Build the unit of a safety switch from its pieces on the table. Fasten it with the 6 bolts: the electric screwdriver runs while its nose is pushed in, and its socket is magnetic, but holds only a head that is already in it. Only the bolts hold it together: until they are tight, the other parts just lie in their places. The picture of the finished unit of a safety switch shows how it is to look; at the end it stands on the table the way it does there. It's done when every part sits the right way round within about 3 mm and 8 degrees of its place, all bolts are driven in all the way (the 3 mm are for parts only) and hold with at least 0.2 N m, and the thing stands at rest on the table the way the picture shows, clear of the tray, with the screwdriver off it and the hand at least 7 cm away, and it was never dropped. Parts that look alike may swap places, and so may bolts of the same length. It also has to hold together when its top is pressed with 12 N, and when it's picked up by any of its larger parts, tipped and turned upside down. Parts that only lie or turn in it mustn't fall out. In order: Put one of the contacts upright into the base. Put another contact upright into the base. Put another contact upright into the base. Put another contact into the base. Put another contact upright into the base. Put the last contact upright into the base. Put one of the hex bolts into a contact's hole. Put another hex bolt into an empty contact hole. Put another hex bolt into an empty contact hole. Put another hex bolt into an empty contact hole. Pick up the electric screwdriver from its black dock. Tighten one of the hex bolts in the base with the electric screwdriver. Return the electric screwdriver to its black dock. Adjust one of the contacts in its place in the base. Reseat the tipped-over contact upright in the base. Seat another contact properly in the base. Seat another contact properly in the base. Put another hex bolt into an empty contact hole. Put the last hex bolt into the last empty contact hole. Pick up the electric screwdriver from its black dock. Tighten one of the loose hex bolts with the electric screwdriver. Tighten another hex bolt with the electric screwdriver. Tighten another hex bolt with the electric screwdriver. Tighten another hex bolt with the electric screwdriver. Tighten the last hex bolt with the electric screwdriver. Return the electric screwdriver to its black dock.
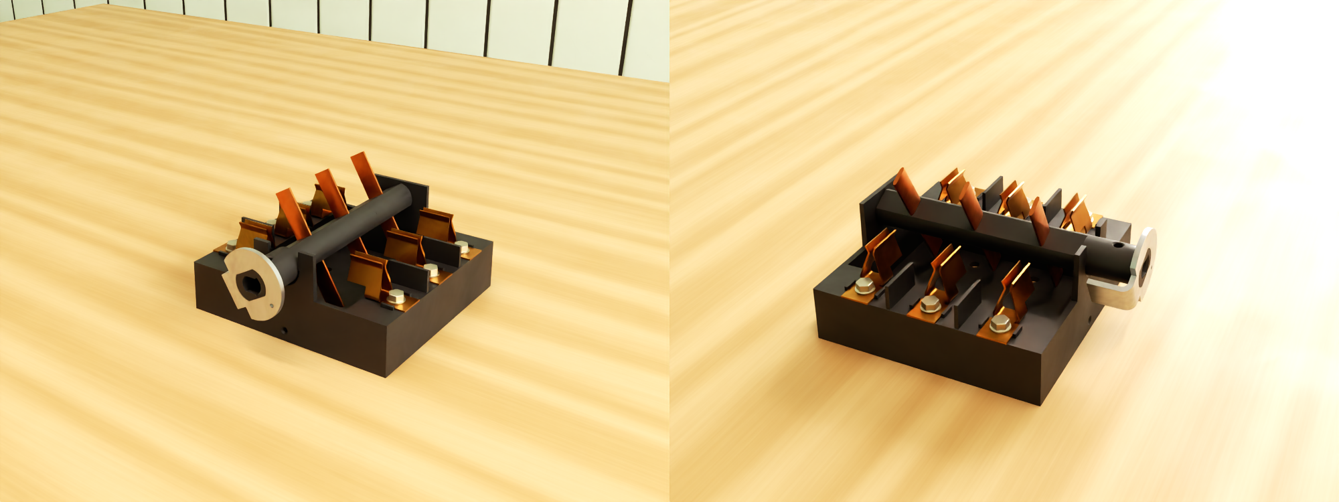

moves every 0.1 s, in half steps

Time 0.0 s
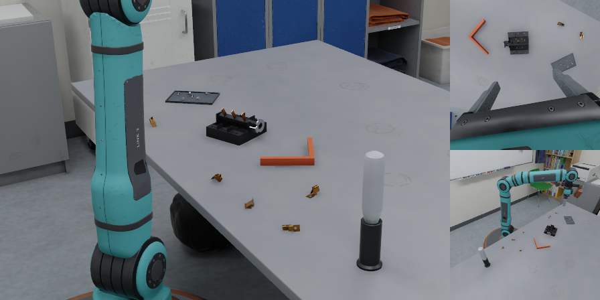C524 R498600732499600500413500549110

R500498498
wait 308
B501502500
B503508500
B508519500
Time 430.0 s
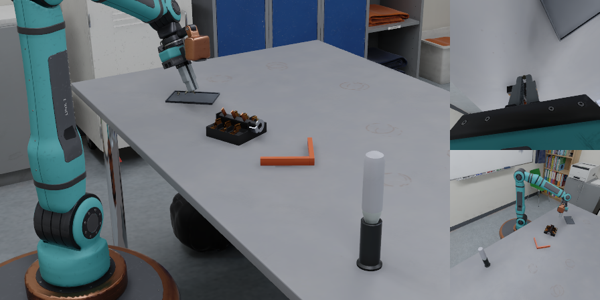C524 R466671753531590470570500571007

R510488399526568522500
R510490399528568520500
R508490399531568517500
R506492400532568515500
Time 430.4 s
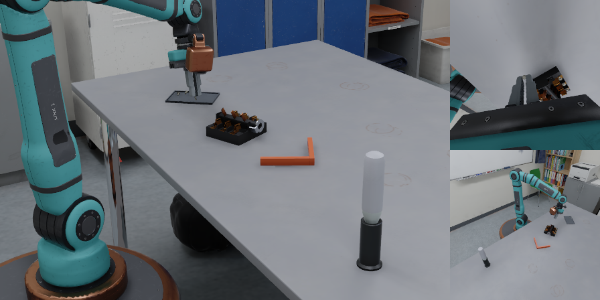C524 R468670738511597477591500542007

R511492401533568510500
R520492405534568506500
R532494410533568502500
R543498415534566498500
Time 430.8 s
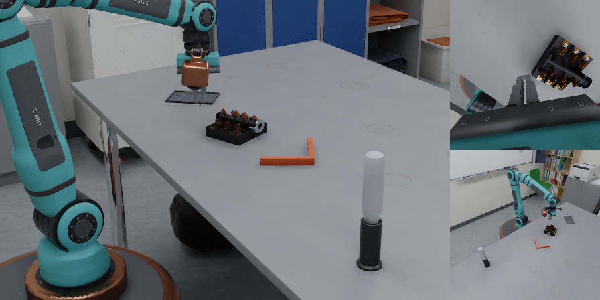C524 R472668720499600498600501497007

R553504421534566496500
R562508425533566492500
R565510429532566488500
R564512433529564485500
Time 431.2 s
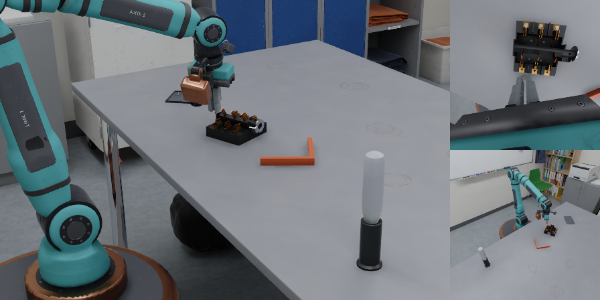C524 R483670707506598518591501459007

R558516441525556484500
R548522453519546485500
R538530468512532489500
R524530482506520492500
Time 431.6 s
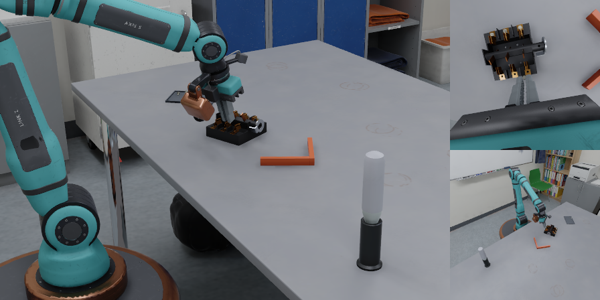C524 R491674700519595525578501437007

R513526493
R503516497
hold
hold
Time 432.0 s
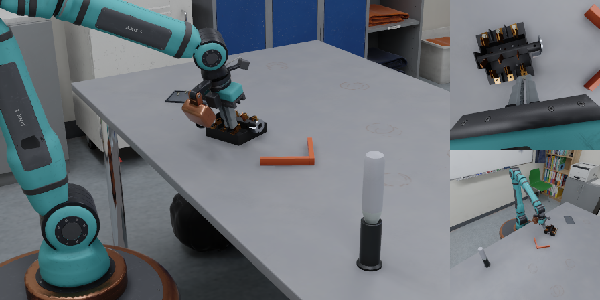C524 R493677699521594525576501435007

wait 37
R500500498
R500502500
R500504502502498500500
R500506502
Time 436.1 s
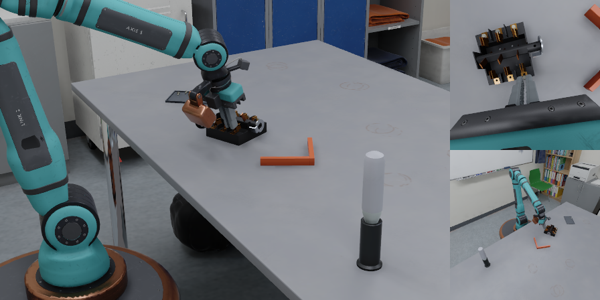C524 R493678699521595525576500435007

R502506501
R502506501
R500506502
R500506500
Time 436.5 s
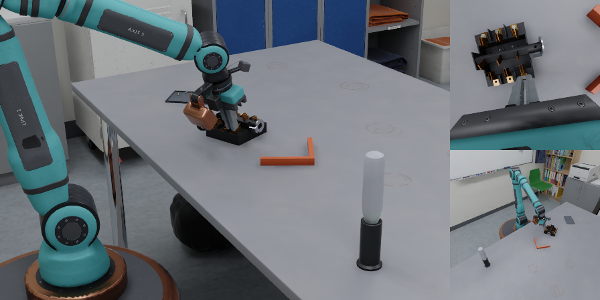C524 R493679700521594526577501436007

R498506500
hold
R498504500
hold
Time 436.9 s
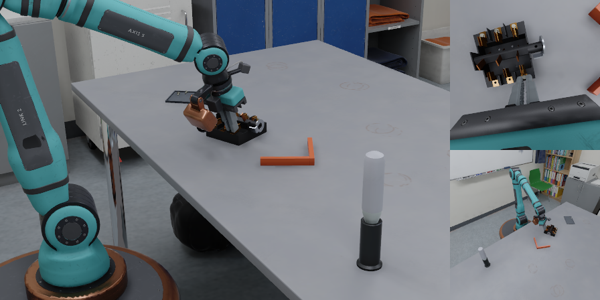C524 R493680700521594526577501436007

R498504499
hold
R498504499
hold
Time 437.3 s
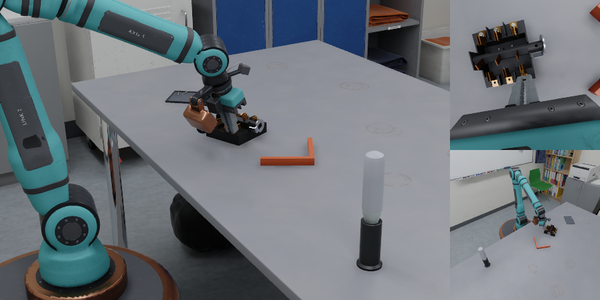C524 R493681700521594526577501436007

R500502500
R500502500
R500504500
R498504499
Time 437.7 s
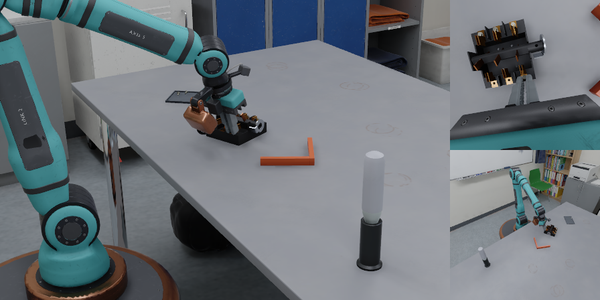C524 R493682700521594526577501436007

R500498498
hold
hold
hold
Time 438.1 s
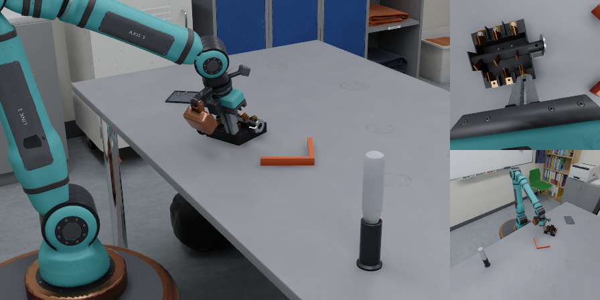C524 R493682700521594526577501436007

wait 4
R500500498
hold
R500502500
hold
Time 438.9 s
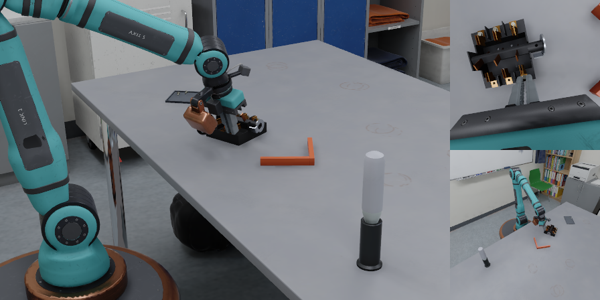C524 R493682700521594526577501436007

R498502500
hold
R498502499
hold
R497502497
R499502496
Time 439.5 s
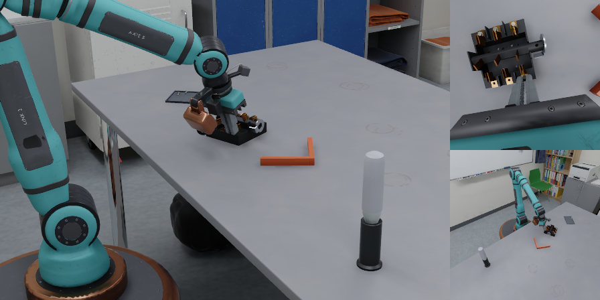C524 R493682700521594526577501436007

hold
R501500496
R501500498
R500500498
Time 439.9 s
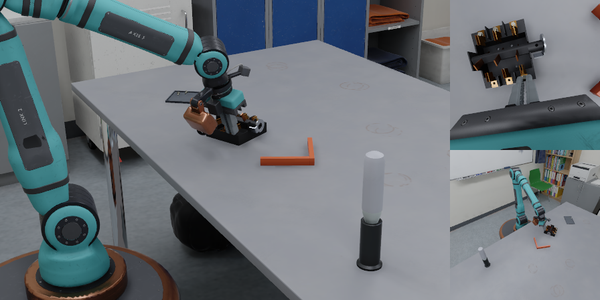C524 R493682700521594527577501436007

hold
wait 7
R498502499
hold
hold
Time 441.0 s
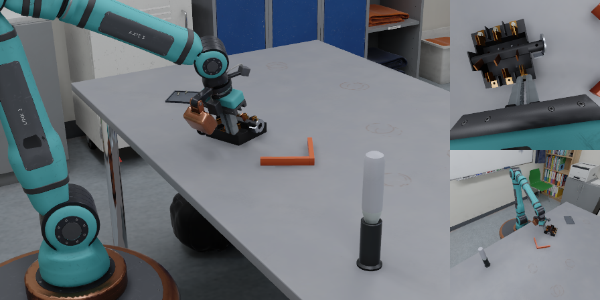C524 R493682700521594526577501436007

hold
hold
hold
R498502499
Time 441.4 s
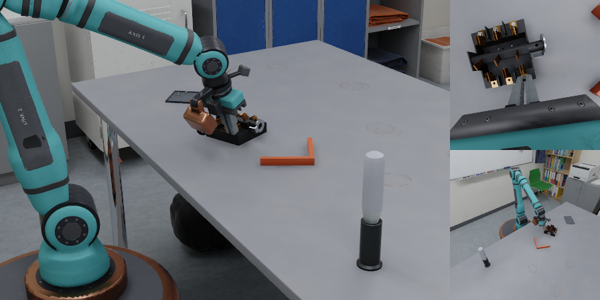C524 R493682700521594526576501436007

hold
hold
R498502499499500502503
hold
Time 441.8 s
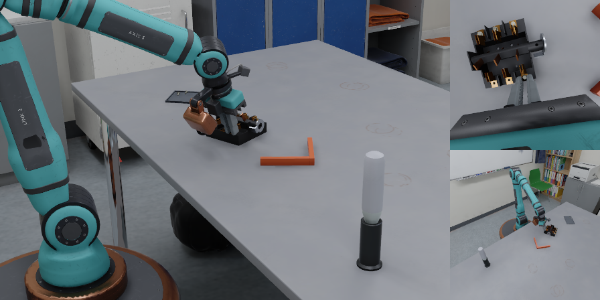C524 R493682700521594526576501436010

hold
R498498500500500500500
R498494500
R496490499
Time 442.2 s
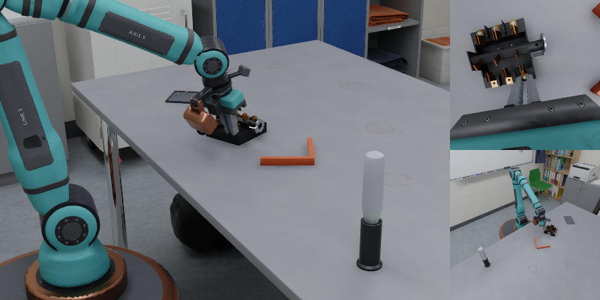C524 R493682700521594526576501435009

R495486495
R492486492
R491486488
R491488488
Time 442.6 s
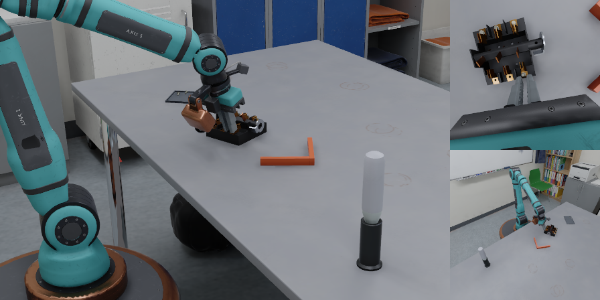C524 R492680699521594526576501436009

R491490490
hold
hold
hold
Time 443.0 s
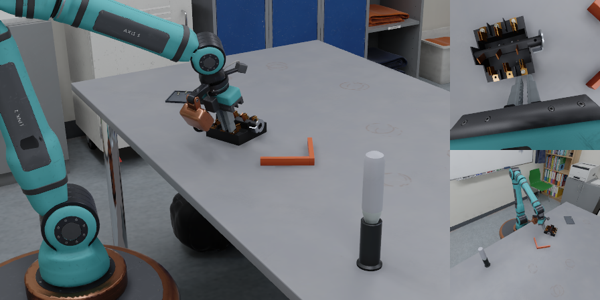C524 R491679698521594526576501436009

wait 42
R500496498
R500490498
R501478494500500500505
R505460480500502500500
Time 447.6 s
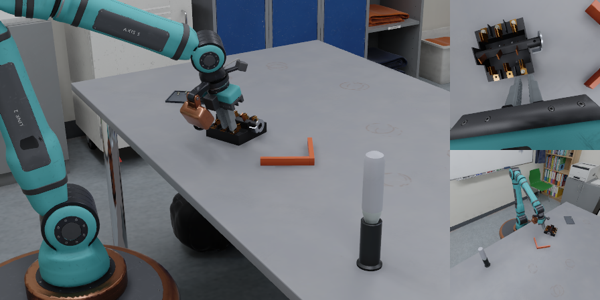C524 R491678698521594526576501436014

R514444464498506500500
R523432443499510502500
R531430424497512503504
R537436409495514503500
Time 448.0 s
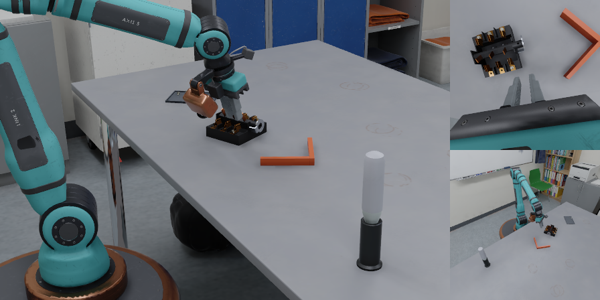C524 R495668690521595524573501432018

R541446399495516503504
R546454392495518505500
R547460388495520505504
R548462383493520506500
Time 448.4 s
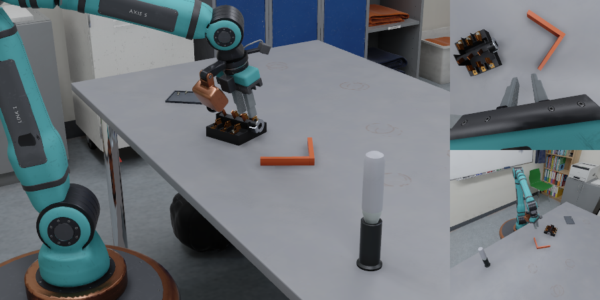C524 R503659672520596520566502425026

R545464382493520506504
R546466384493518506500
R546466386495518505504
R547466388495518505500
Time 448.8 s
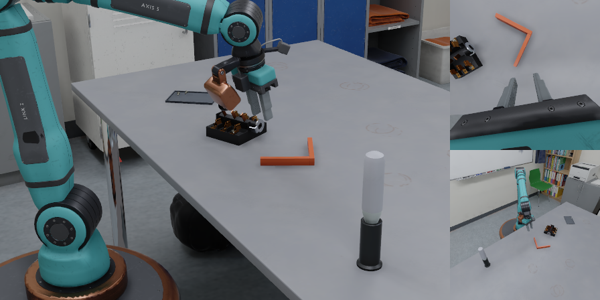C524 R512653650518597515557502418034

R546464386495520505504
R546464384495520505500
R546462384495518505504
R546464384496518507500
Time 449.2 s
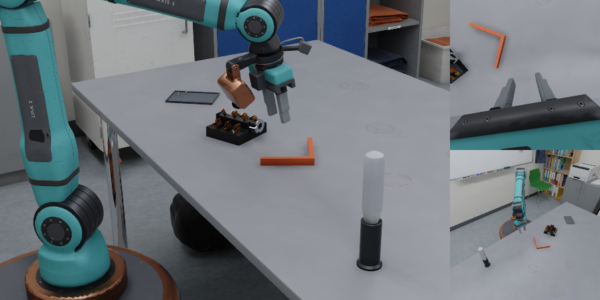C524 R520647631516598511547502412042

R546466386496518507504
R549466387496520507500
R549466387495520505504
R547466388495518505500
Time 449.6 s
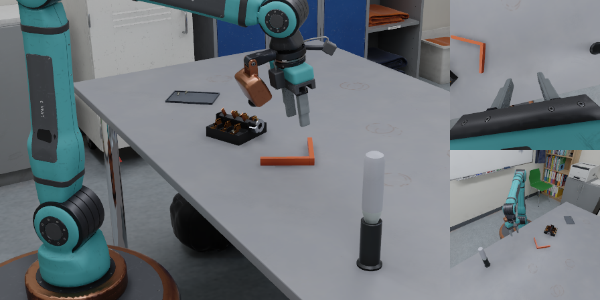C524 R529641611513599507537502407050

R546466386496518507504
R545464388496518507500
R547464388498520507504
R543464389498518507500
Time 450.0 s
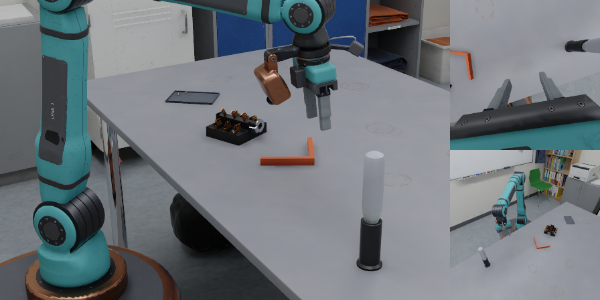C524 R537635592509599504527502404058

R543464389498518507504
R545464388498518507500
R547464388498518507504
R547466388498518507500
